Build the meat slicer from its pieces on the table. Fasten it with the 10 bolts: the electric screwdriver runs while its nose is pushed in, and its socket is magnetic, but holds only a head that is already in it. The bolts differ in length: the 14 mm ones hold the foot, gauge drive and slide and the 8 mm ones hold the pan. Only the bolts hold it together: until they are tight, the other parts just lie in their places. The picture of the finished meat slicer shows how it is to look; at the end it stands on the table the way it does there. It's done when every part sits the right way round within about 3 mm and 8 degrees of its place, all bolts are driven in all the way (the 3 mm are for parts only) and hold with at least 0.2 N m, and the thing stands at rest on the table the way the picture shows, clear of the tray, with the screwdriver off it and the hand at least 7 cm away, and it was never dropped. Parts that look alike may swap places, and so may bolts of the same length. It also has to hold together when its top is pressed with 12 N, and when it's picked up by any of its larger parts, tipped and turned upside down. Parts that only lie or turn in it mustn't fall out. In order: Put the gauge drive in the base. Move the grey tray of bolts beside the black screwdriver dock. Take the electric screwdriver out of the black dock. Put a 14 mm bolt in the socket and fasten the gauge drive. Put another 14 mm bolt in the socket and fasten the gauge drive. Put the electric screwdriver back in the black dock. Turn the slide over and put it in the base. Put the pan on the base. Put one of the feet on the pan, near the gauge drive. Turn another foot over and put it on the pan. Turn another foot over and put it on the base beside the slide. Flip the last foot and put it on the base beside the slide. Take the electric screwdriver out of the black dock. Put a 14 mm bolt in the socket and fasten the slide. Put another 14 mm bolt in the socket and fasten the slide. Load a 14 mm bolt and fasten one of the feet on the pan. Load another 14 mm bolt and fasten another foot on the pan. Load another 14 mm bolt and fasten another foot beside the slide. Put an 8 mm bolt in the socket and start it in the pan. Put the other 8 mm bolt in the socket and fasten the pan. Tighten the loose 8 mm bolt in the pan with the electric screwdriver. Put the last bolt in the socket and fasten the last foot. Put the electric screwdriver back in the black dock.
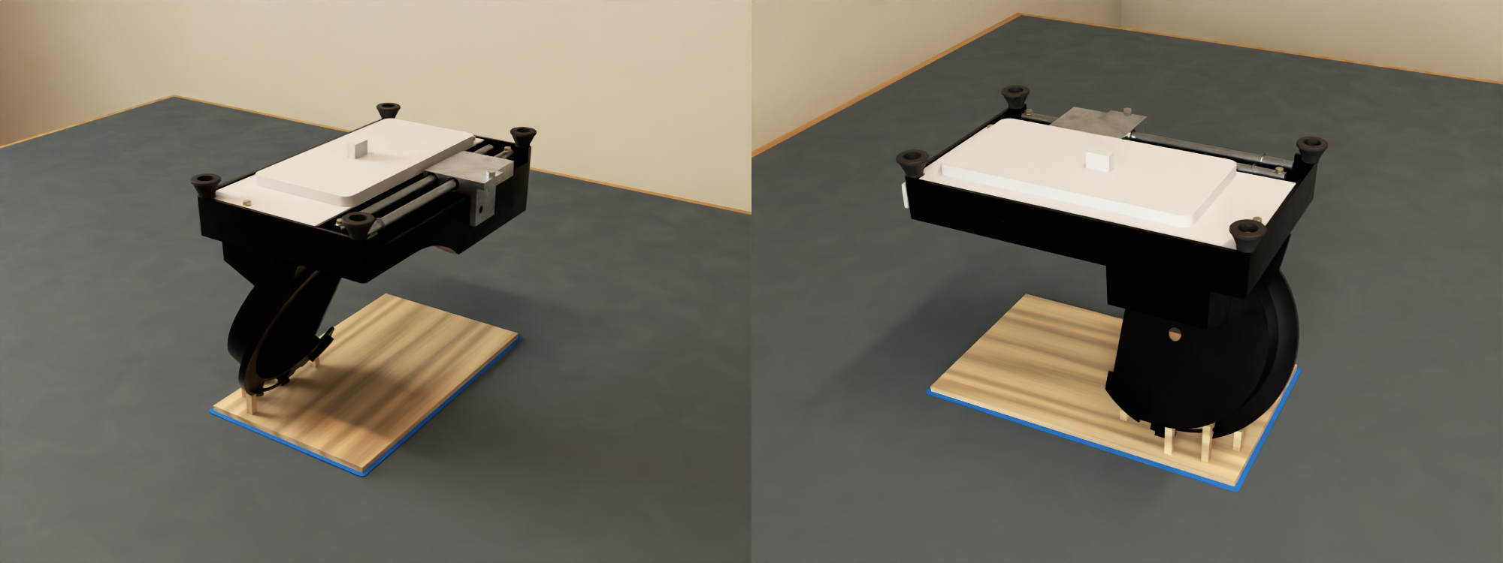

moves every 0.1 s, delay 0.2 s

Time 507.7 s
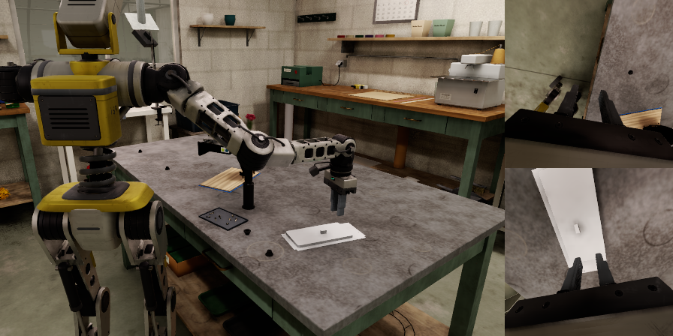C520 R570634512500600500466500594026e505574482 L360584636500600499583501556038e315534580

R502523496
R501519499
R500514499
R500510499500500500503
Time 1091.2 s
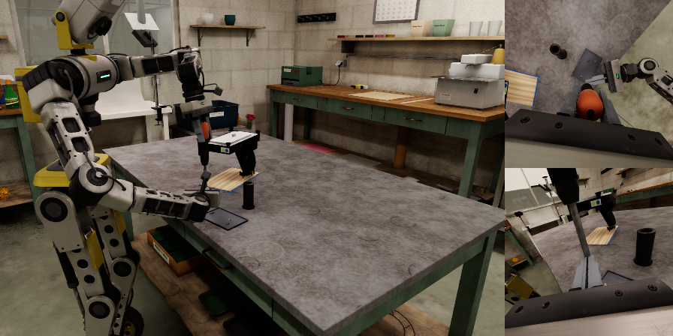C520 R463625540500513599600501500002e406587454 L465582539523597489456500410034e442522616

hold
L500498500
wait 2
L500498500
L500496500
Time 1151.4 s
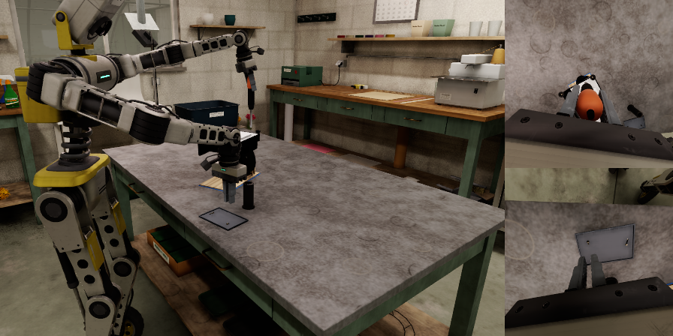C520 R484630524500600500423499563010e440555471 L503555654524597508534500406034e419518655

hold
hold
hold
hold
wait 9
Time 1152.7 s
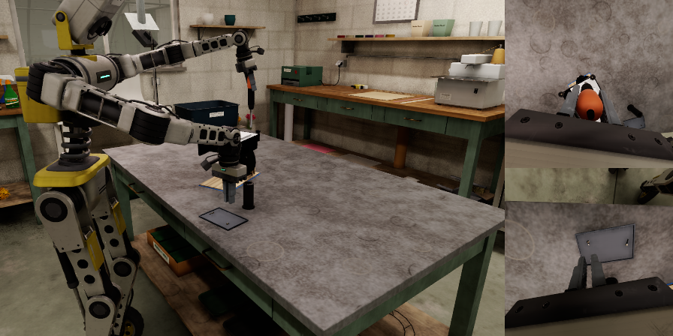C520 R484630524500600500423499564010e440555471 L503555654524597508534500406034e419518655

hold
hold
hold
hold
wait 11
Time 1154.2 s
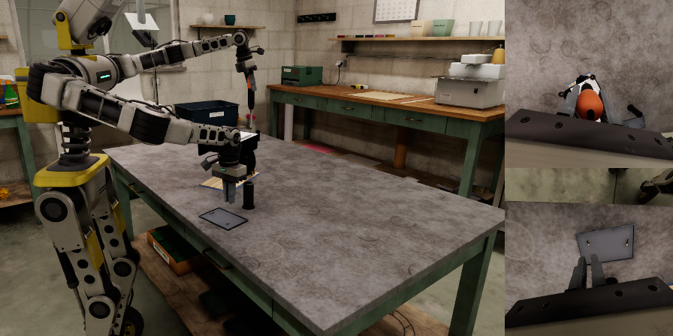C520 R484630524500600500423499564010e440555471 L503555654524597508534500406034e419518655

hold
hold
hold
hold
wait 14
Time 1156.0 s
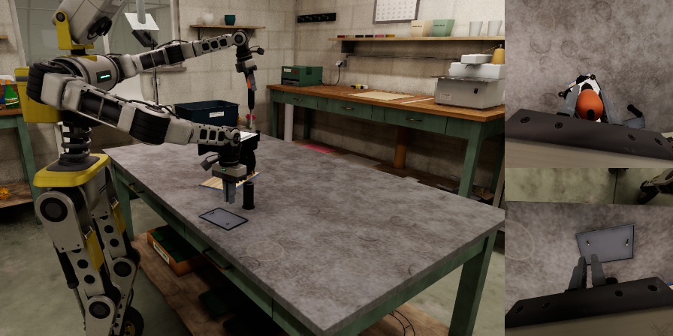C520 R484630524500600500423499564010e440555471 L503555654524597508534500406034e419518655

hold
hold
hold
hold
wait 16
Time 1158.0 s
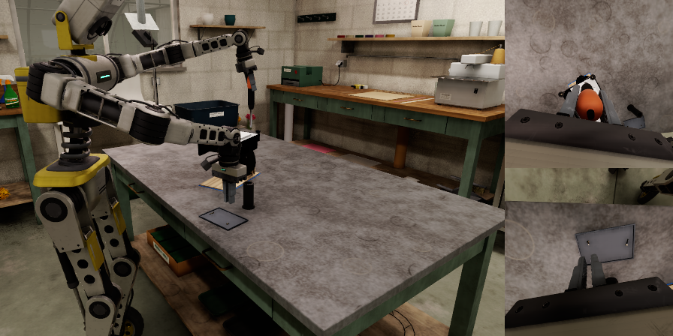C520 R484630524500600500423499564010e440555471 L503555654524597508534500406034e419518655

hold
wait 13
R500501500 L499500500
R500508500 L499503500
R500517500 L499506500
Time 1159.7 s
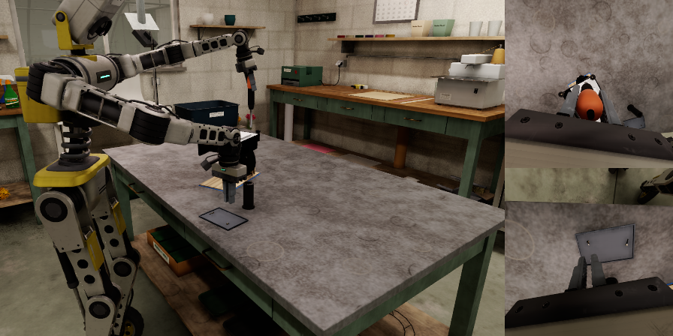C520 R484630524500600500423499564010e440555471 L503555654524597508534500406034e419518655

R500527500500499500500 L500508500
R500533500 L499508500
R500531500 L499506500
R499524500 L499503500
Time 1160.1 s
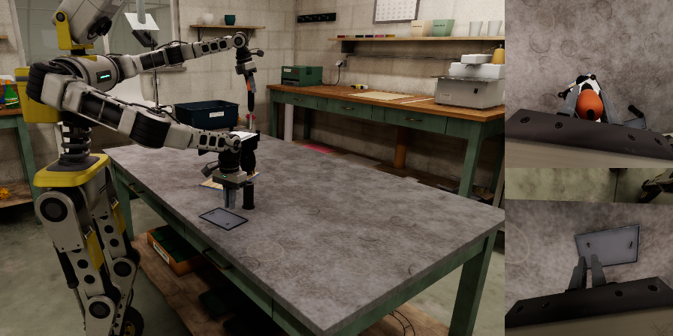C520 R484637524499600500422499563010e439558473 L503558654524597508534500406034e419519655

R500515500 L499501500
R500509501 L500501500
R500506500 L500501500e500497499
R500504500e501500502 L499501500
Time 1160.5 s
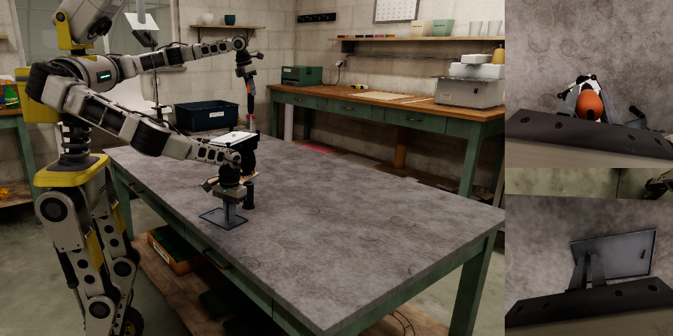C520 R484648524499600500422499563010e437564478 L502560654524597508534500406034e418520656

hold
R500501500
hold
R500501500500500500503
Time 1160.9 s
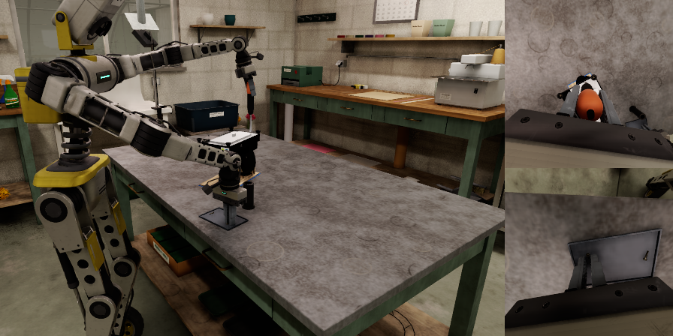C520 R484649524500600500422499563010e437564478 L502561654524597508534500406034e418519656

R500501500500500500503
R501501499500500500496
hold
hold
